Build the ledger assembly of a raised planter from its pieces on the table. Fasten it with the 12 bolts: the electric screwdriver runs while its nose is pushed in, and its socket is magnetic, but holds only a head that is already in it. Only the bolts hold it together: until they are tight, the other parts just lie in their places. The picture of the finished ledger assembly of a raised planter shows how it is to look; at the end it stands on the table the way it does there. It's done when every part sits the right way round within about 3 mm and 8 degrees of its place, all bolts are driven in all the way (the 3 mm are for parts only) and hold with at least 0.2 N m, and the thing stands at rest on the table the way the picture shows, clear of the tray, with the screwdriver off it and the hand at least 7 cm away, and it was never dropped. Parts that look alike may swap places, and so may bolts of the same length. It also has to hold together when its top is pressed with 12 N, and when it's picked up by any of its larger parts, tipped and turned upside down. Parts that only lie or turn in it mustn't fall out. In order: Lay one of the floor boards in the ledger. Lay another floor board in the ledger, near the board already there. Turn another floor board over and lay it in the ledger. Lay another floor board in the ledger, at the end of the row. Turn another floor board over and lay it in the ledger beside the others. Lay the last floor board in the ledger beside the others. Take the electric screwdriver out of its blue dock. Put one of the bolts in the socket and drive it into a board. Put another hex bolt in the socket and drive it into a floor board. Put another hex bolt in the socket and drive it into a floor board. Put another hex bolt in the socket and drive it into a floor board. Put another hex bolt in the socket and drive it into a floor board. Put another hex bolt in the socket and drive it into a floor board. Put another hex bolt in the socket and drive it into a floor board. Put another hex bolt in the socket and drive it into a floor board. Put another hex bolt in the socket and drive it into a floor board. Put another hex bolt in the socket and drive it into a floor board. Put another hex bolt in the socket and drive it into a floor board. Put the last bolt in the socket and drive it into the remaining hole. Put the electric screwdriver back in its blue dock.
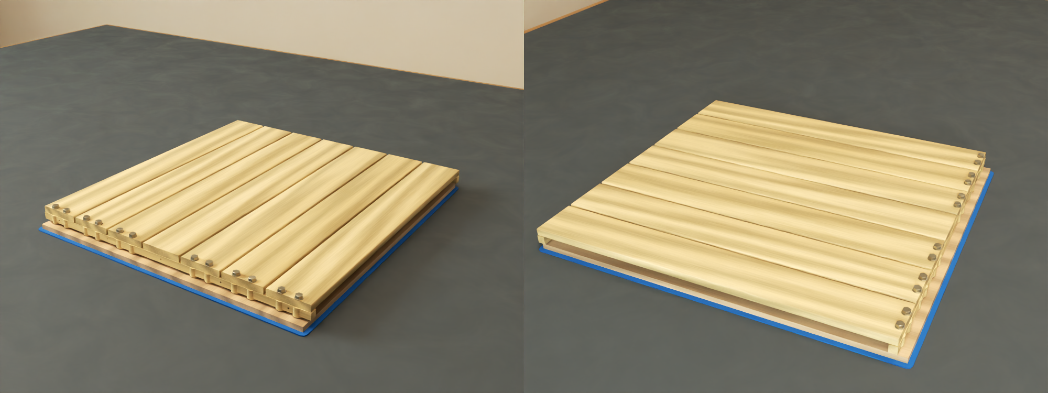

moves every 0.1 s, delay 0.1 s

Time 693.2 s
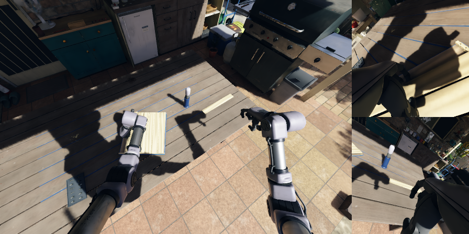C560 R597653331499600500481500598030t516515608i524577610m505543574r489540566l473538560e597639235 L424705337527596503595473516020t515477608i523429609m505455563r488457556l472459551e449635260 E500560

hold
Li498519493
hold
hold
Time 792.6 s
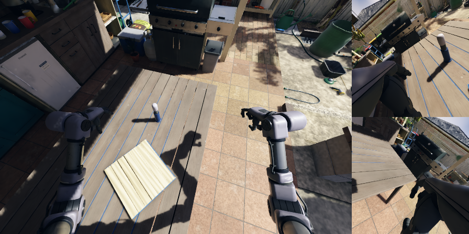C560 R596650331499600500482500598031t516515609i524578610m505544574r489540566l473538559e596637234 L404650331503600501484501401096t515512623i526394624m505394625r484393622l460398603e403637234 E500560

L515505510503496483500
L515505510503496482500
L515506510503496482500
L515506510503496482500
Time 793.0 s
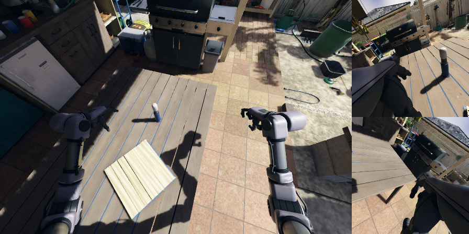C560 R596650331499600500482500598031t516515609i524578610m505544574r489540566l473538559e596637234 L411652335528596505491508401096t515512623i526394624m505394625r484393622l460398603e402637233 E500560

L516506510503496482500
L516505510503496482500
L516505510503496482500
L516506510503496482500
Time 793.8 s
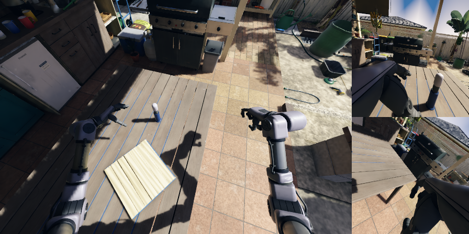C560 R596650331499600500482500598031t516515609i524578610m505544574r489540566l473538559e596637234 L427656345572567518509516402096t515512623i526394624m505394625r484393622l460398603e406640232 E500560

L517508509503496482500
L516507509502496483500
L516506510502496482500
L516506510503496483500
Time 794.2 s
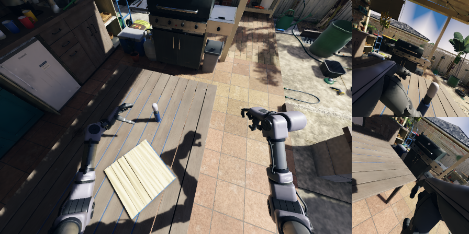C560 R596650331499600500482500598031t516515609i524578610m505544574r489540566l473538559e596637234 L435659349586544525520516403096t515512623i526394624m505394625r484393622l460398603e411642233 E500560

L516507510503496483500
L517508510502496482500
L518507509502496482500
L519507510503496482500
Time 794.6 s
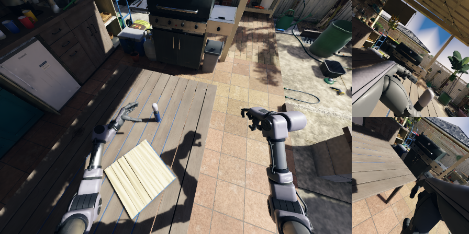C560 R596650331499600500482500598031t516515609i524578610m505544574r489540566l473538559e596637234 L443661354593518531529513405096t515512623i526394624m505394625r484393622l460398603e416643236 E500560

L521508511503496483500
L524508511502497487500
L526509510501498493500
L518507506500499497500
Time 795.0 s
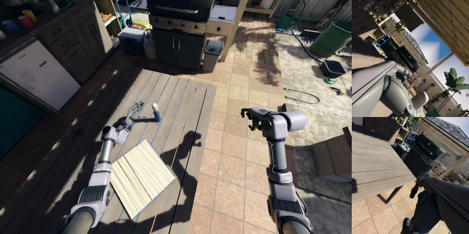C560 R596650331499600500482500598031t516515609i524578610m505544574r489540566l473538559e596637234 L453663359593493537537509408096t515512623i526394624m505394625r484393622l460398603e423642243 E500560

L507503502
hold
L500500500
hold
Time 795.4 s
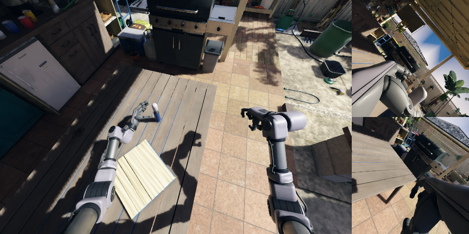C560 R596650331499600500482500598031t516515609i524578610m505544574r489540566l473538559e596637234 L457665360592491538539508408096t515512623i526394624m505394625r484393622l460398603e427641246 E500560

hold
hold
hold
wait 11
L507500503
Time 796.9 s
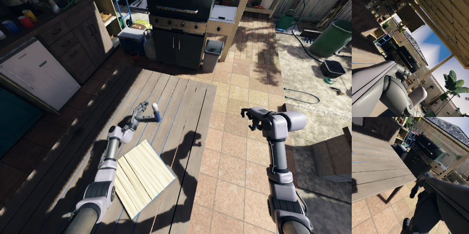C560 R596650331499600500482500598031t516515609i524578610m505544574r489540566l473538559e596637234 L457665361592491538538508408096t515512623i526394624m505394625r484393622l460398603e427641246 E500560

L517499507
L525497510
L526497510
L525498510
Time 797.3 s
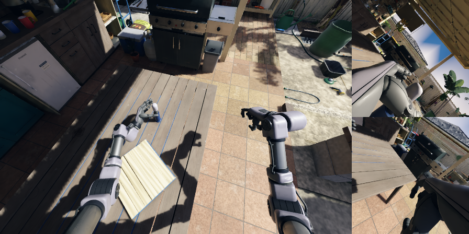C560 R596650331499600500482500598031t516515609i524578610m505544574r489540566l473538559e596637234 L465664364592491538538508408096t515512623i526394624m505394625r484393622l460398603e431640249 E500560

L525498510
L523498509
L519498508
L514498507
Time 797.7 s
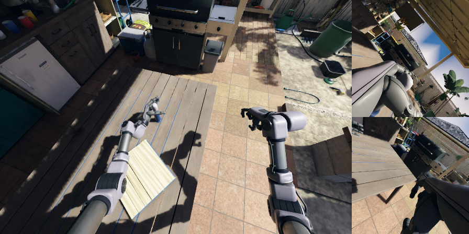C560 R596650331499600500482500598031t516515609i524578610m505544574r489540566l473538559e596637234 L476663368592491538538508408096t515512623i526394624m505394625r484393622l460398603e437638253 E500560

L512499505
L508500503
hold
L501500500
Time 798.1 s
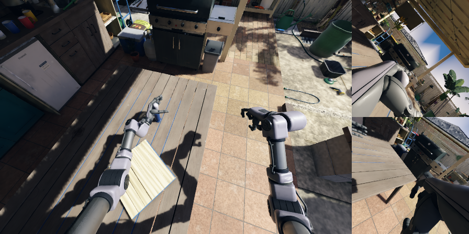C560 R596650331499600500482500598031t516515609i524578610m505544574r489540566l473538559e596637234 L480663370592491538539508408096t515512623i526394624m505394625r484393622l460398603e440636257 E500560

L501500500
hold
Lt501499500i500504501
Lt506485504i497529502m500515500r501506501l500501500
Lt514457501i495560483m500549486r503535498l504516506
Lt515436488i496561453m500563461r505567471l510549500
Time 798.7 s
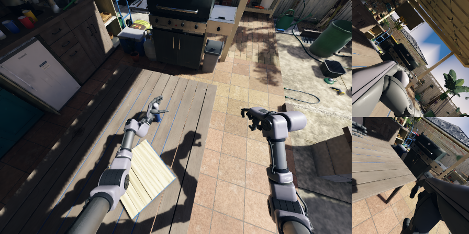C560 R596650331499600500482500598031t516515609i524578610m505544574r489540566l473538559e596637234 L480663370592491538538508408084t518505625i524412627m505402625r484397622l461399604e440636257 E500560

Lt512443481i499534439m500548442r504561445l513564473
Lt507462479m500520453r502533441l509547445
Lt502483486m500504479
Lt501493493m500500491l499498472
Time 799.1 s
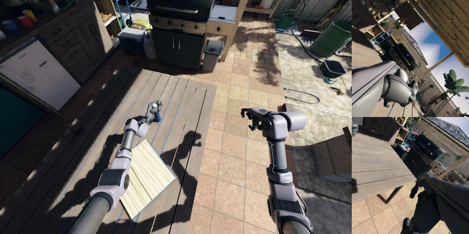C560 R596650331499600500482500598031t516515609i524578610m505544574r489540566l473538559e596637234 L480663370592491538538508408000t533443609i521463574m505461576r489465572l474467569e440636257 E500560

Lt501494495i501494490m500499490r499496487l499496487
Lt501493495i501493489m500498489r499494488l499495487
L499497501t500495495i501493488m500498488r499494486l498494486
L500491503t500495497i501492487m500497488r499493485l498492487
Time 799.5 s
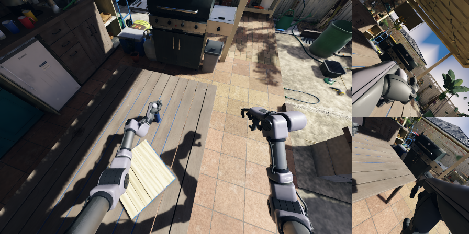C560 R593653327499600500482499598031t516515609i524578610m505544574r489540566l473538559e594640230 L478665366592490537538509408000t535439605i521464573m505463574r489467569l474468563e437638253 E500560

L501483503t499495497i501491486m500496487r499492486l498492487
L502475502t499495498i501490486m500495487r499491485l498492486
L501471501t499497499m500494486r499490485
L499470501m500494485
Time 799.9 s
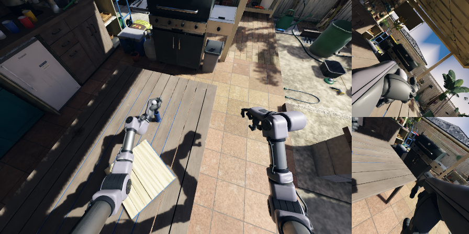C560 R596650331499600500482500598031t516515609i524578610m505544574r489540566l473538559e596637234 L481654370592491537538508408000t535439604i521465572m505464573r489468568l474468562e442638253 E500560

L499470502m500493485r499489485
L500470502r499489484l498491486
L500472501m500493484
L500473500
